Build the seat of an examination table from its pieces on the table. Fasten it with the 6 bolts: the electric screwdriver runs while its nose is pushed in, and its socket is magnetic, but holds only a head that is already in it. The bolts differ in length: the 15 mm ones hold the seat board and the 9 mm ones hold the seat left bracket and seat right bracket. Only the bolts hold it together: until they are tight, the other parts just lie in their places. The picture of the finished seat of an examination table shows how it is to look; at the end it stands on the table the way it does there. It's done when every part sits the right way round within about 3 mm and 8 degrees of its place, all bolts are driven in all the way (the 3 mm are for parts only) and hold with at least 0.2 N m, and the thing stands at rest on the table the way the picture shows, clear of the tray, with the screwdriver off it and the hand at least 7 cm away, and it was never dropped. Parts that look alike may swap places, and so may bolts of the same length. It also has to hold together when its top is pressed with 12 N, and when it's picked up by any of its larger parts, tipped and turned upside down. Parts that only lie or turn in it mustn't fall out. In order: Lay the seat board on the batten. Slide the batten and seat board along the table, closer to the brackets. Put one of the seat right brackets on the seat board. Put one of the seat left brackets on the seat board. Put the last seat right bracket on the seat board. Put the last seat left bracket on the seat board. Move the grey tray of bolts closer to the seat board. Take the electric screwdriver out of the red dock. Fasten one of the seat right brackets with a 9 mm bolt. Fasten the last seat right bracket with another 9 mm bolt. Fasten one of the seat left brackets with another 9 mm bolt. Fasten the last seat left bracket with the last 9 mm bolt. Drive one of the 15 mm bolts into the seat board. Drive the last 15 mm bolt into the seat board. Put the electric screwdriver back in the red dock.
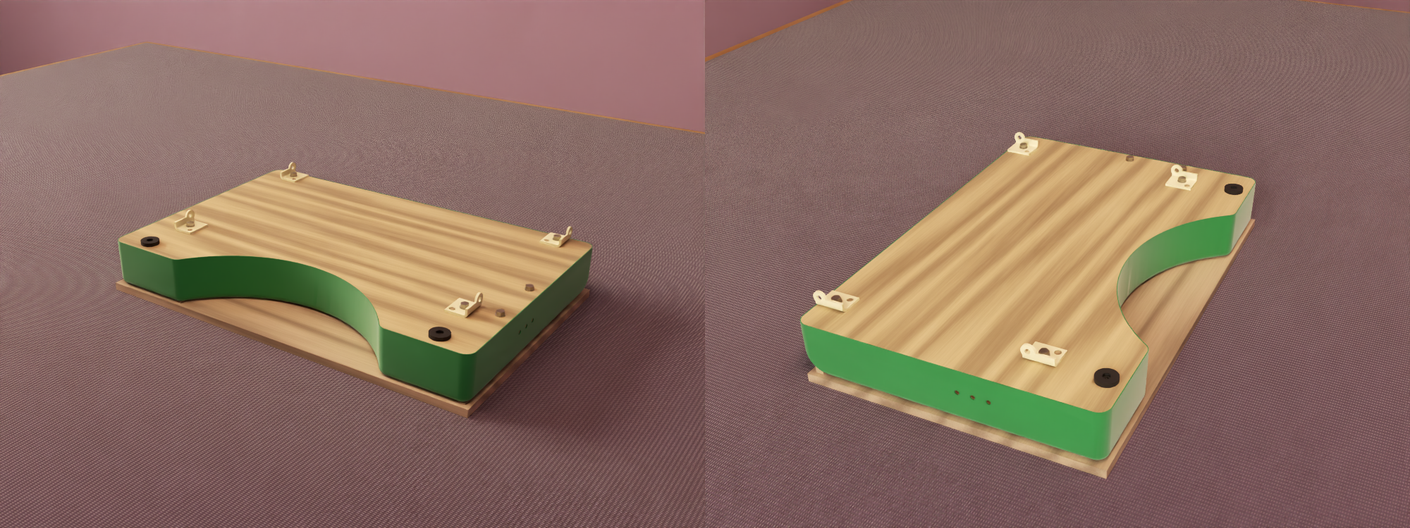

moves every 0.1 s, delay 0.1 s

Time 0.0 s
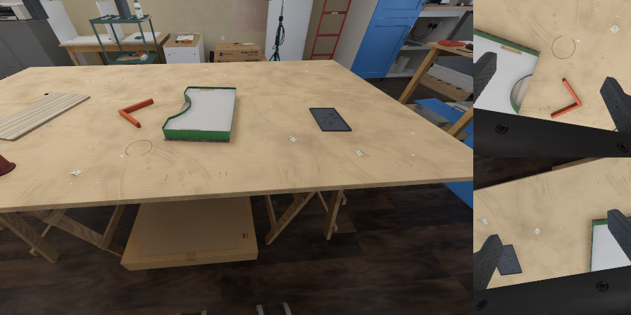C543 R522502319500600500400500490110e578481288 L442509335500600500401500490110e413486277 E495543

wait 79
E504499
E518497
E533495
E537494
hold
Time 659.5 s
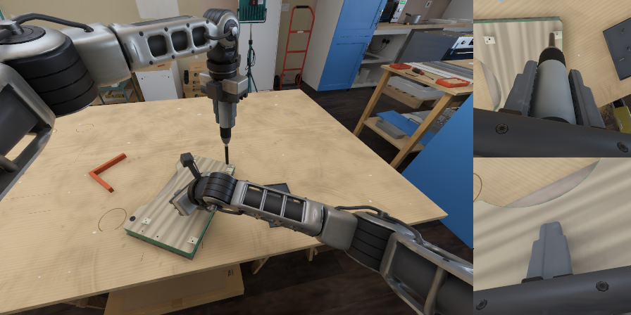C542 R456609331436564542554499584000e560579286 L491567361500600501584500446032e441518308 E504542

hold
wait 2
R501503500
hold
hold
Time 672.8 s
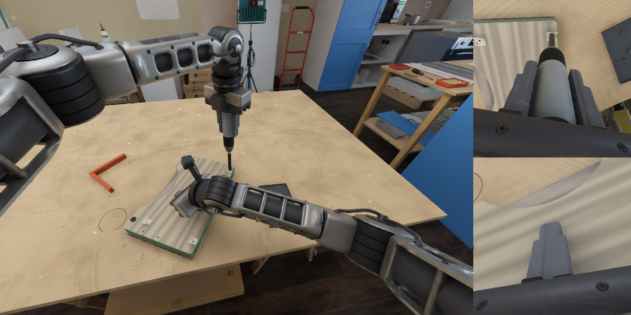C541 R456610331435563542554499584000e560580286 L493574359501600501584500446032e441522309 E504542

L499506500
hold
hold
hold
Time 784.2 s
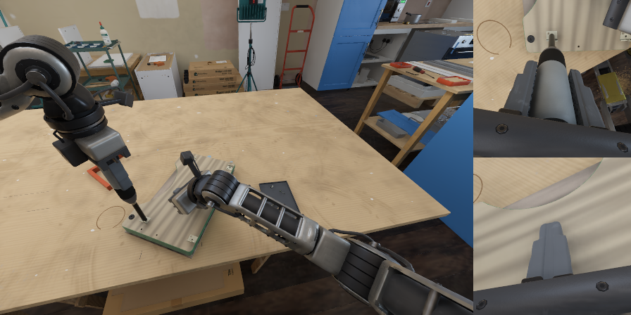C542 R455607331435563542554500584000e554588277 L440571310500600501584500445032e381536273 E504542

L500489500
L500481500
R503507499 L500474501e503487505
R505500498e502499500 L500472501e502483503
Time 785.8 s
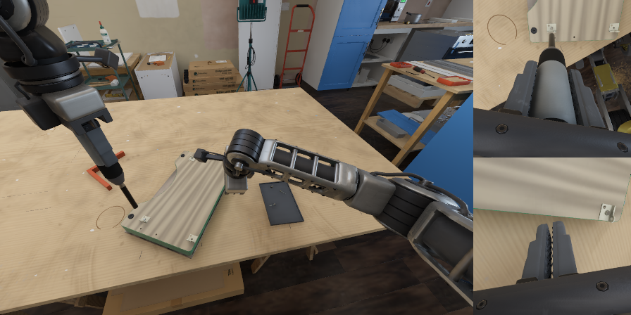C542 R495604339484591538488460591004e572564294 L440555310500600500584500445032e383526275 E504542

R543500508497480472504
R543499509495480473500
R542500509494481474500 L500499500
R539504507493483476500e502489503
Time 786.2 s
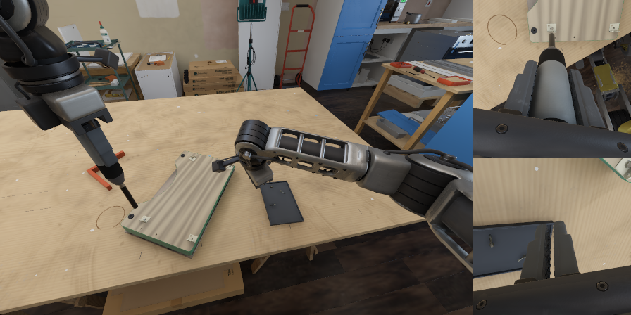C542 R514604343512593534448476582006e575554298 L440555310500600500584500445032e383526275 E504542

R532510506493486481500
R518515503496492489500
R505515501
R499509500500500499500
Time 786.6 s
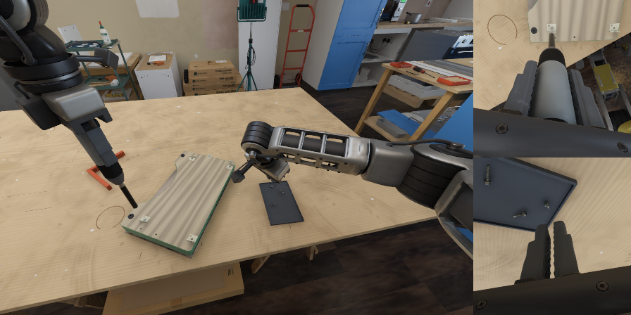C542 R527607346531590531429500571006e575551298 L440555310500600500584500445032e383526275 E504542

hold
hold
hold
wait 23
R502503501500499500500
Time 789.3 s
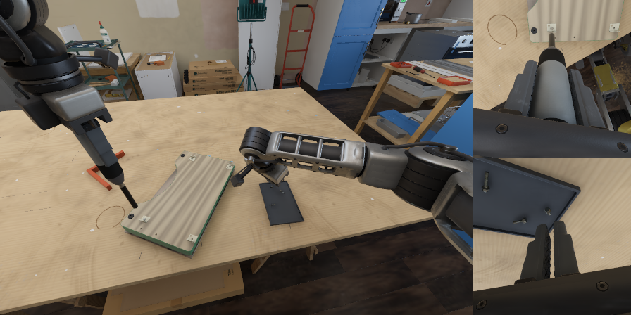C542 R527610346531590531429500571006e574552298 L440555310500600500584500445032e383526275 E504542

R504507503500496500500
R507510504500495500500
R507511505500495500500
R506510505500495500500
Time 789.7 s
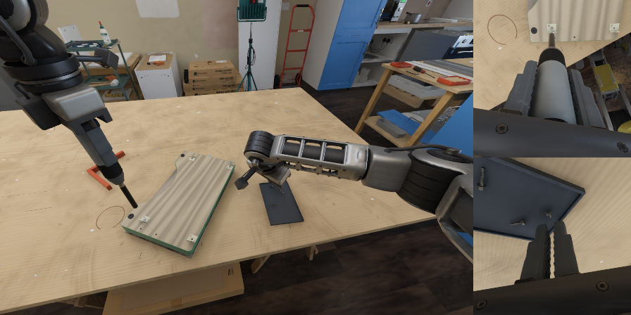C542 R529613347530590532426501567006e576553298 L440555310500600500584500445032e383526275 E504542

R504507504
R502506502
R500505500500499500500
R499505500
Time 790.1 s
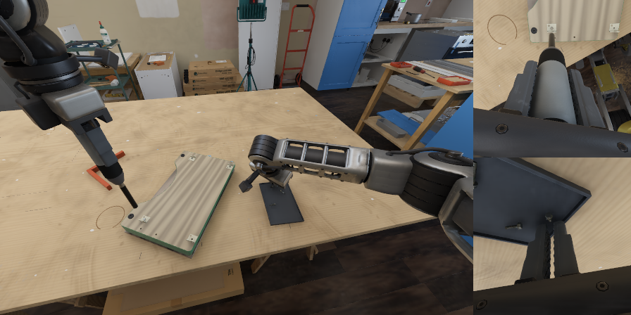C542 R530616349529590533423501564006e577554297 L440555310500600500584500445032e383526275 E504542

R499505499
R499505499
hold
R499505499499500500494
hold
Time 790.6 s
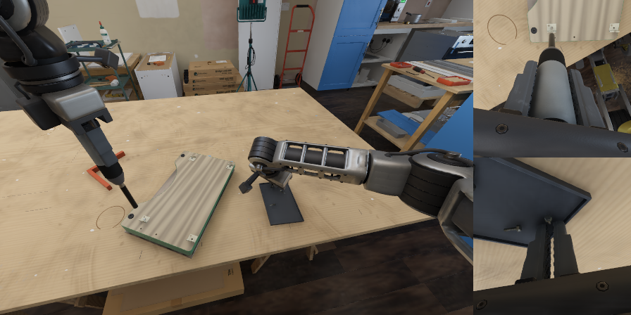C542 R530616349529589534423500564006e577554297 L440555310500600500584500445032e383526275 E504542

hold
R502504499
hold
hold
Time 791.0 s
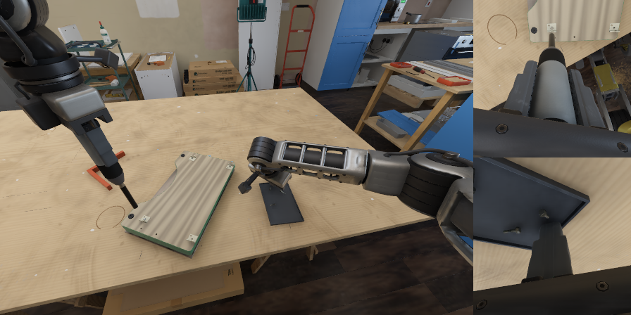C542 R530617349528590534423500563000e577554297 L440555310500600500584500445032e383526275 E504542

R501502499
R501497499
R499491497
R496484496
R495483494
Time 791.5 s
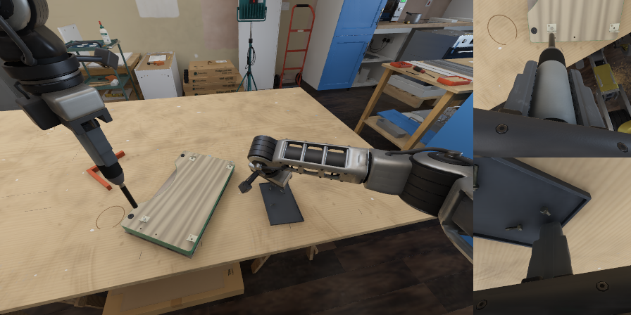C542 R530615348529590534423501564000e577553297 L440555310500600500584500445032e383526275 E504542

R496485495
R497490497
hold
R499499499
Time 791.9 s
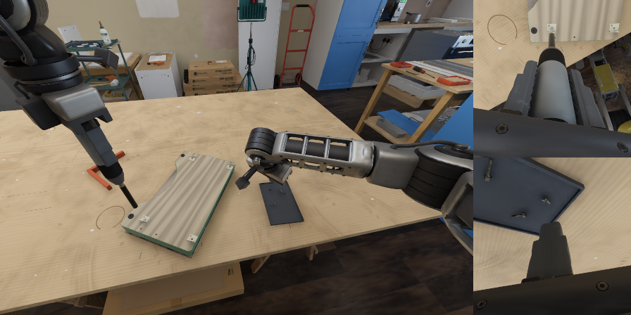C542 R528609346529590534423501564000e577551298 L440555310500600500584500445032e383526275 E504542

hold
hold
R500500500500500500514
R500500500500500500510
hold
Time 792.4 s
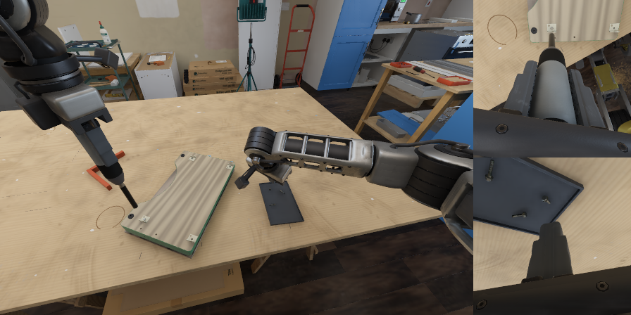C542 R528609346529590533423501564005e577551298 L440555310500600500584500445032e383526275 E504542

hold
hold
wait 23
R500498500496497503500
R500496500491493505500
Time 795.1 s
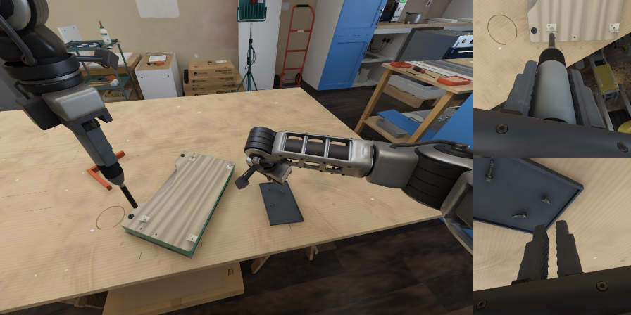C542 R528609346529590533423501564010e577551298 L440555310500600500584500445032e383526275 E504542

R500494501485489508500 L500499500
R498494501481486511503
R498496500481485512500
R498500500483485513500
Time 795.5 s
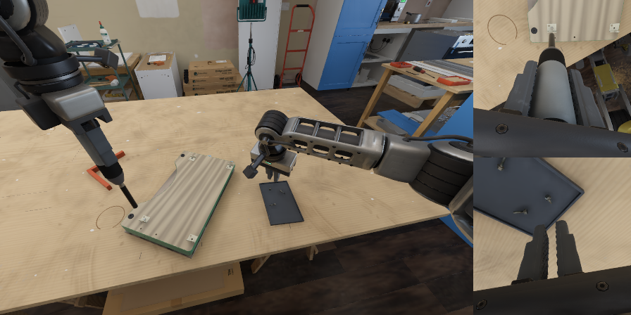C542 R527607346514597517414504551011e580549298 L440555310500600500584500445032e383526275 E504542

R499506500488490509496
R500511500494495504500
R500509499
hold
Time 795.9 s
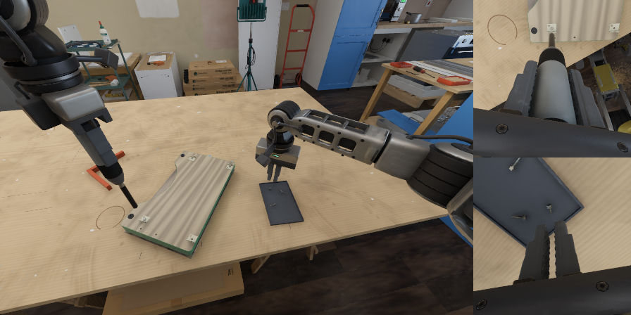C542 R527609346500600500407500537008e580550297 L440555310500600500584500445032e383526275 E504542

hold
R500500500
hold
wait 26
R500503500
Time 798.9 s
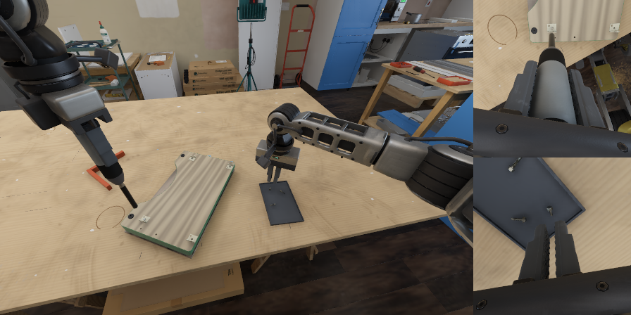C542 R527610346500600500407500536008e580550297 L440555310500600500584500445032e383526275 E504542

R501508500
R501512500
R501513500
R500511500
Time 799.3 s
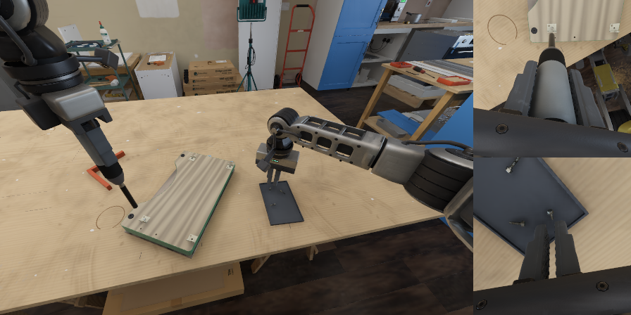C542 R527613346500600500407500536008e579552297 L440555310500600500584500445032e383526275 E504542

R500509500
R500506500
R500505500
R500504500
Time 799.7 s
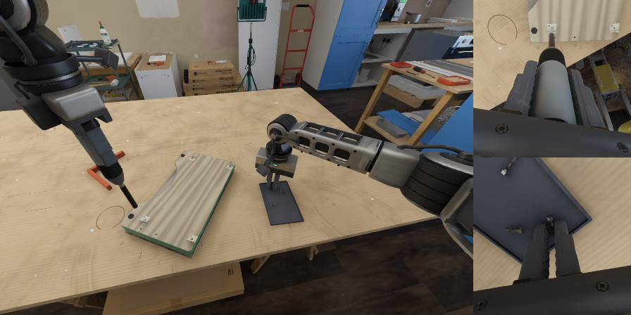C542 R527617346500600500407500536008e579553297 L440555310500600500584500445032e383526275 E504542

R500505500
R500504500
hold
R500504500500500500492
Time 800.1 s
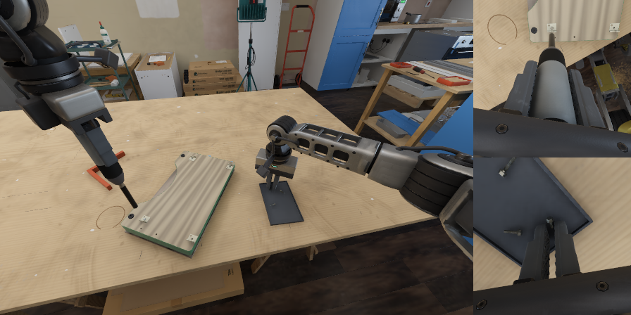C542 R527618346500600500407500536008e579554297 L440555310500600500584500445032e383526275 E504542

hold
R501504500
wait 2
R501501500
R501496500
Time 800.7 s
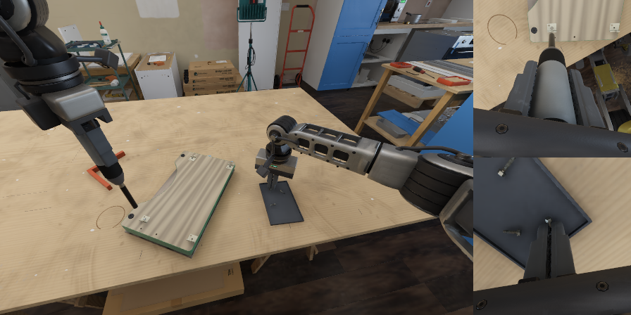C542 R527618346500600500407500536002e579554297 L440555310500600500584500445032e383526275 E504542

R501489500
R500482500
R500481500
R500484500
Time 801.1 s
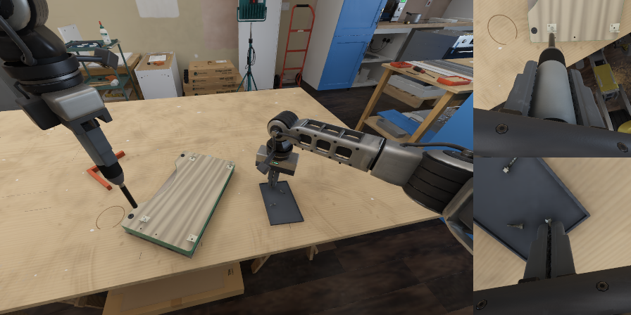C542 R527614346500600500407500536002e579552297 L440555310500600500584500445032e383526275 E504542

R500489500
R499495500
hold
hold
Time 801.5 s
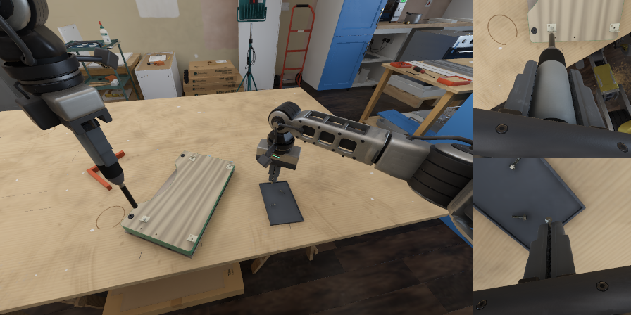C542 R527609346500600500407500536002e580550297 L440555310500600500584500445032e383526275 E504542

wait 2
R500499500 L500498500
R499491499501502502500 L502491501
R497484498502505504500 L507484503e506489507
R492484496505513509500 L520485509e513482515
